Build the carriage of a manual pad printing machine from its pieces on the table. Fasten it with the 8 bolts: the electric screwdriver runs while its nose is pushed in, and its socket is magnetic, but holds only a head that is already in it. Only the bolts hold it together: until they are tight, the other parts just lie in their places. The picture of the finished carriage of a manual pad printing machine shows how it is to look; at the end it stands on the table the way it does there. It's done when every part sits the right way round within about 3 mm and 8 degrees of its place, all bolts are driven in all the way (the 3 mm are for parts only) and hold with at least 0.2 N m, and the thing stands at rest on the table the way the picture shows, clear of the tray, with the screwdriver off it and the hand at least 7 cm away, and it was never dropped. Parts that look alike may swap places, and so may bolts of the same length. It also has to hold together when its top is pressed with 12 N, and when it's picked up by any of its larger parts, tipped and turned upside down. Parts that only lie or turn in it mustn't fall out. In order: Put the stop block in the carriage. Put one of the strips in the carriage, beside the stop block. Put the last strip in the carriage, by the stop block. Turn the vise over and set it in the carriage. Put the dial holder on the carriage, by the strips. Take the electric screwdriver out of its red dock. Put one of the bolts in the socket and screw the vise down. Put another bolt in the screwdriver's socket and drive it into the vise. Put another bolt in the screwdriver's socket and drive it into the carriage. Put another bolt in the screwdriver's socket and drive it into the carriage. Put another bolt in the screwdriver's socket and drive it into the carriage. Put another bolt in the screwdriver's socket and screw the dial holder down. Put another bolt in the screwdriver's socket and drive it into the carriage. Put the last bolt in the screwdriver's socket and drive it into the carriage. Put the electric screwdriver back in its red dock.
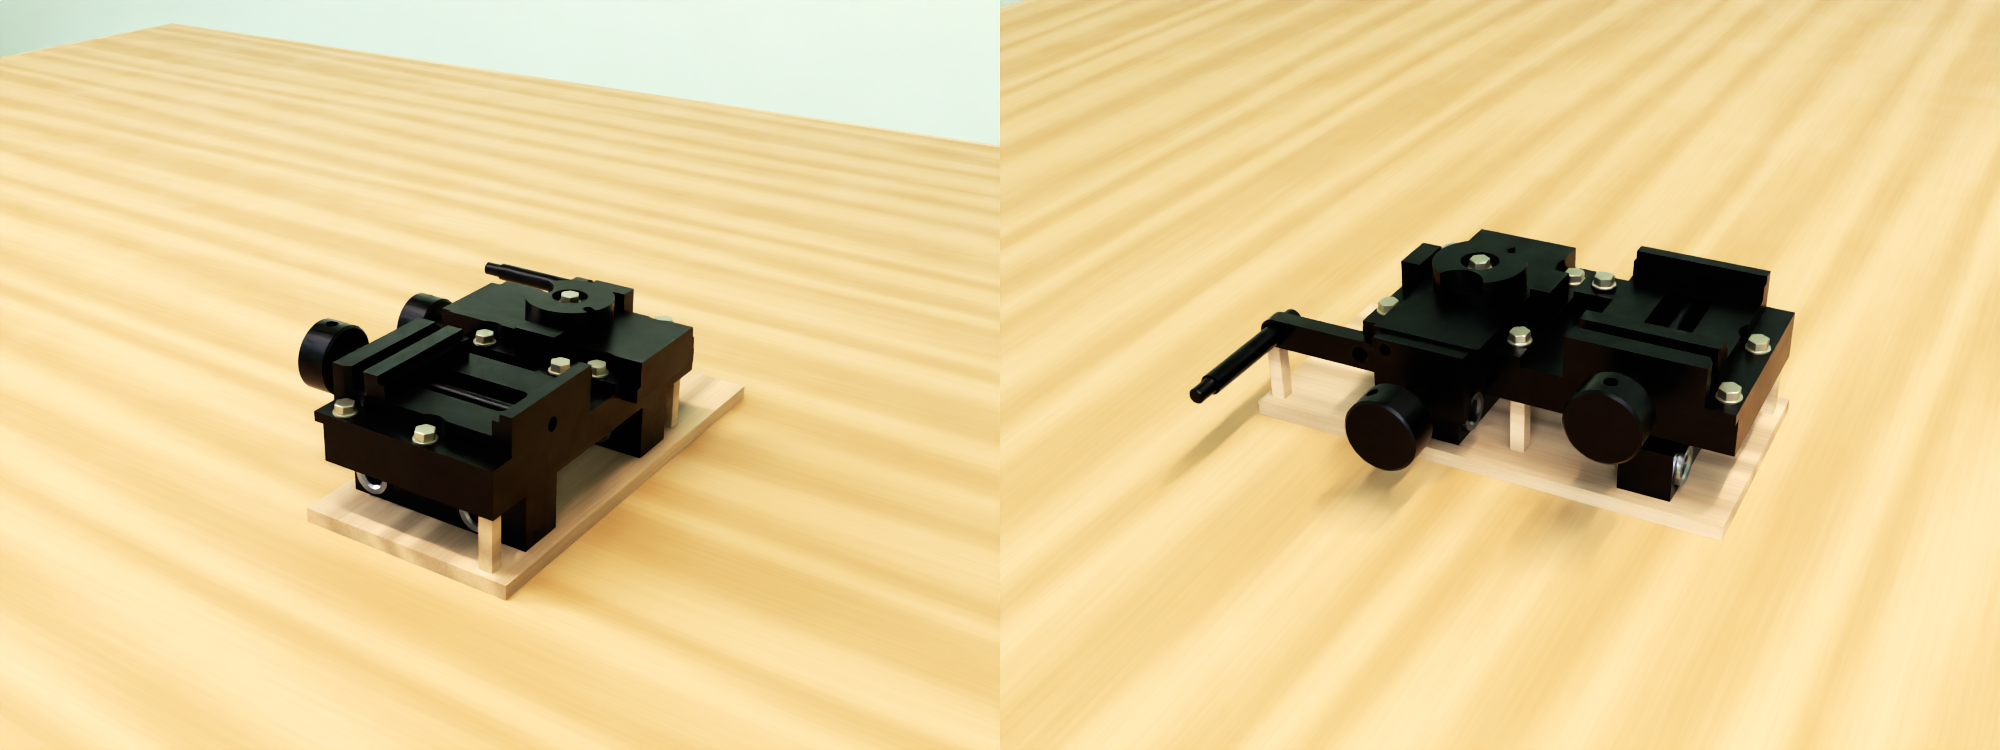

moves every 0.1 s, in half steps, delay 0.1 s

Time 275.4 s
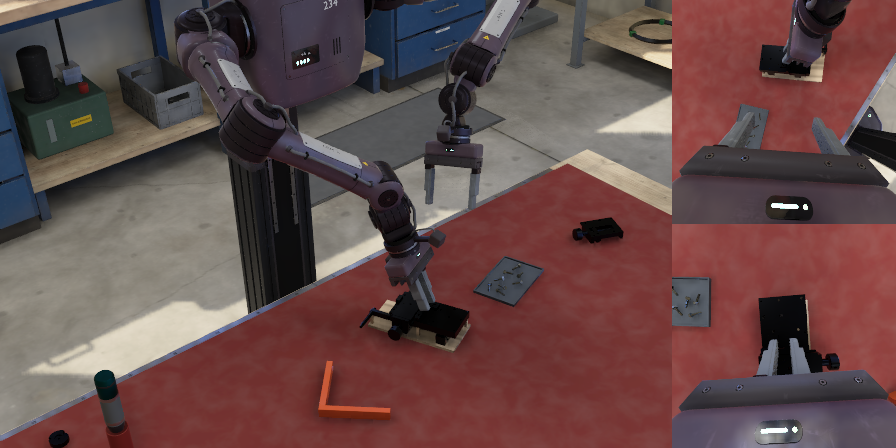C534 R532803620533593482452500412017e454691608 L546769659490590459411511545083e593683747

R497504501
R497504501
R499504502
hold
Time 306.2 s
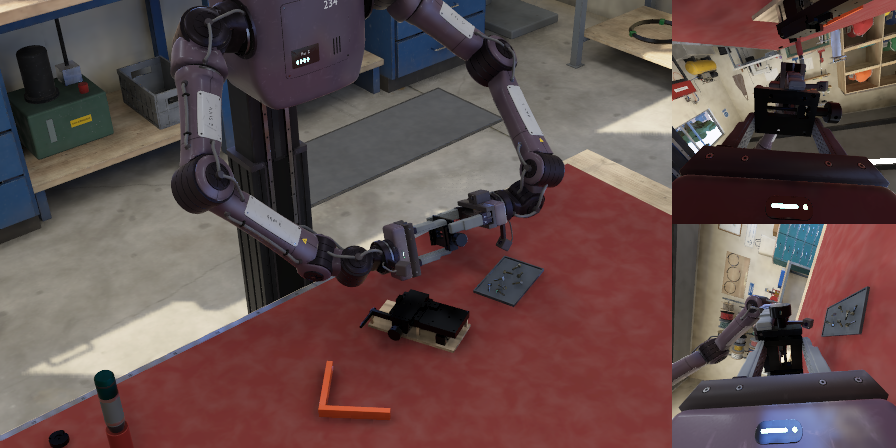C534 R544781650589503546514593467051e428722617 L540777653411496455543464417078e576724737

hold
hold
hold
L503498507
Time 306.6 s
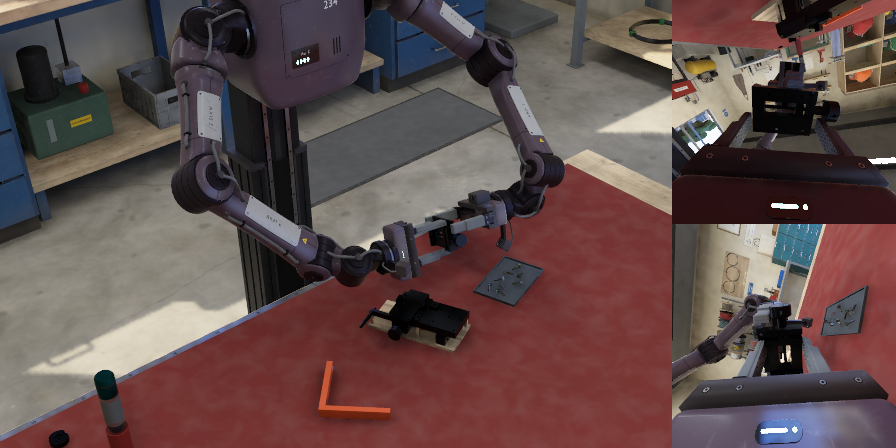C534 R544781650589504546513593467051e428722616 L540777653411496455543464417091e576724737

L513498513
L526500518
L538500523
L545498525
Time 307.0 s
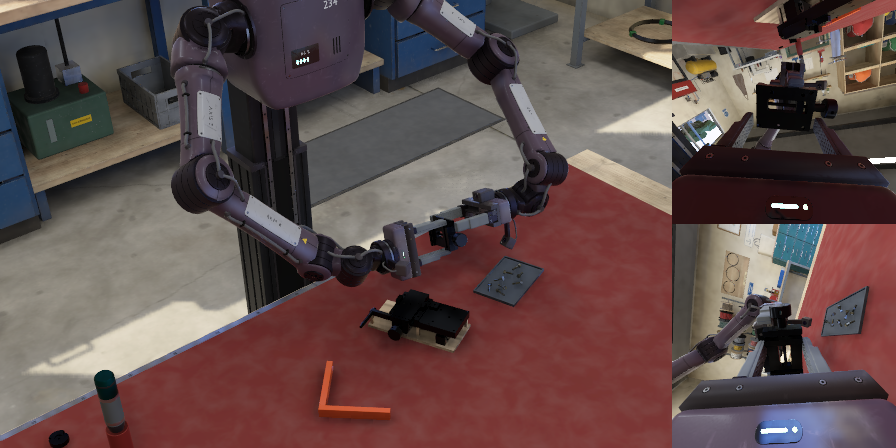C534 R544781650589504546513593467051e428722616 L545777656411496455543464417087e579720736

R497496501 L545498525
L529498518
hold
hold
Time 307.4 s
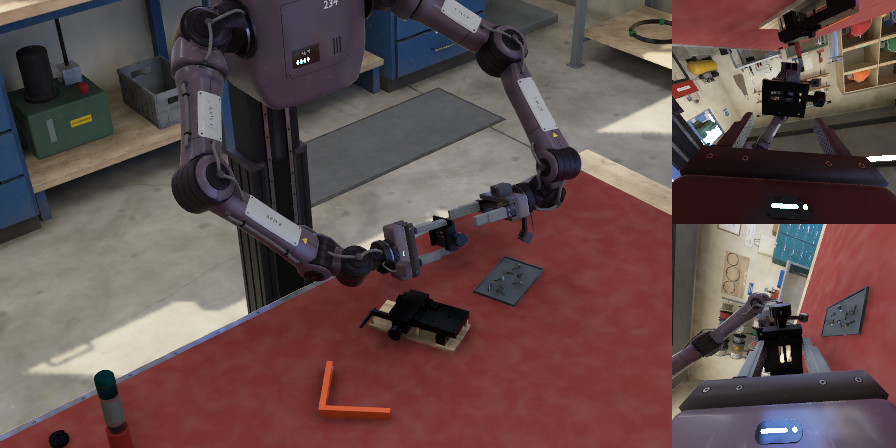C534 R544781650589504546513593467051e428721616 L553777660411496455543464417087e581716733

hold
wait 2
L496498502
hold
hold
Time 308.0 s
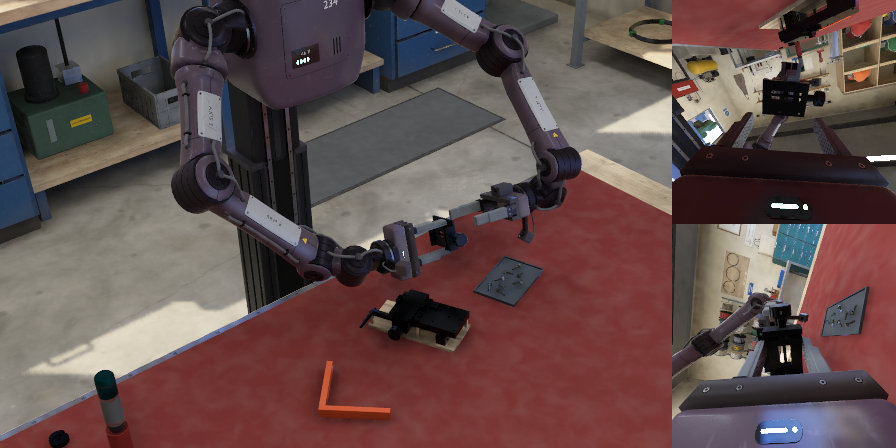C534 R544781650589504546513593467051e428721616 L553777660411496455543464417087e581716733

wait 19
R498490499
R497472493501500503500
R496464484504500512500
R498484468511502532500
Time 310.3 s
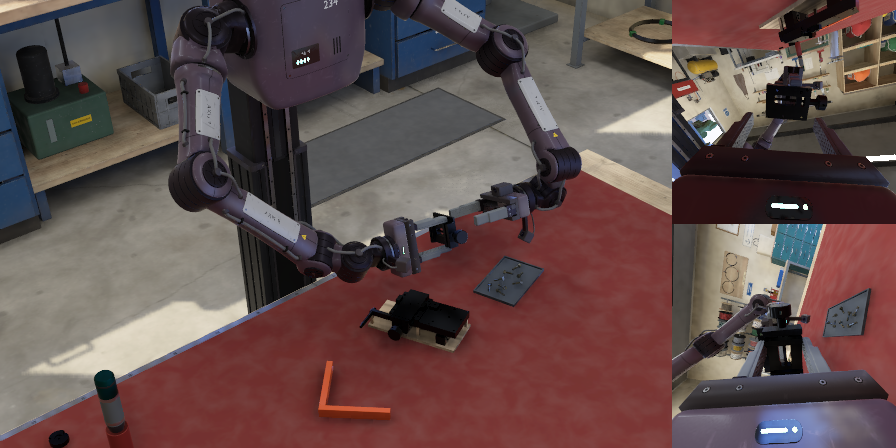C534 R544777648589507545509594468051e426717613 L553777660411496455543464417087e581716733

R501508456514506551500
R502518454516510559500
R499520460515514560500
R497520463512518561500
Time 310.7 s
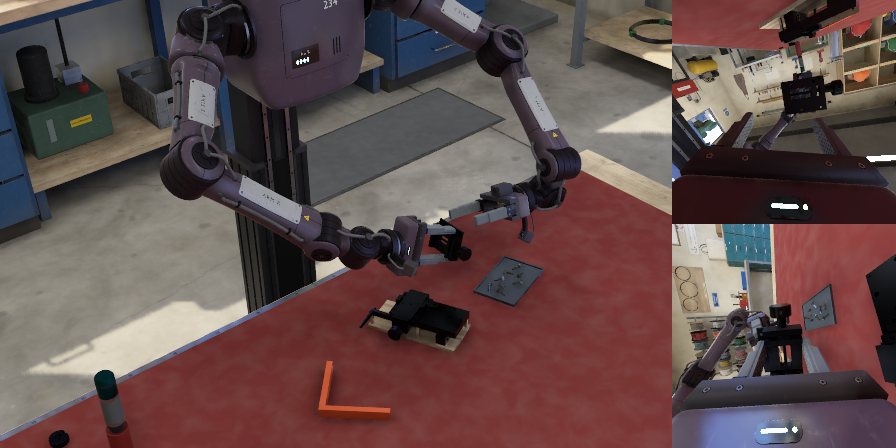C534 R545781640583536543472593478051e426708609 L553777660411496455543464417087e581716733

R494518464512522561500e535454484
R494518468510526560500
R492518467507530558500
R490516466505534557500
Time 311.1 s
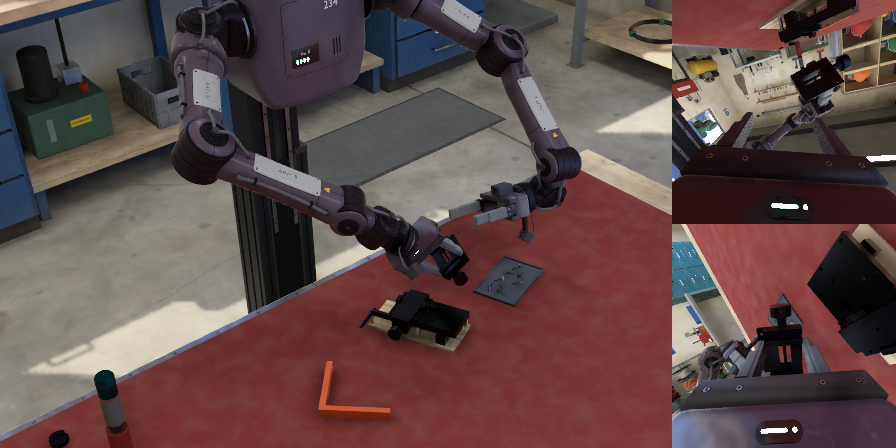C534 R544786632565569533429570494051e432698605 L553777660411496455543464417087e581716734

R489514465501536557500
R490512466497538555500
R490512463496540552500
R489514460493540550500e595486532
